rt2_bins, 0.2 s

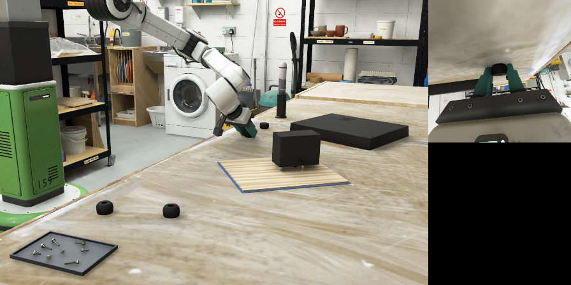R 674 281 20, 13 72 -68, -98 18 0, 33. Base. Camera 1249 -1096 375, -44 86 -26, 89 46 0

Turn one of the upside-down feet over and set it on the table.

0 128 128 130 117 129 128 177 128 128 128
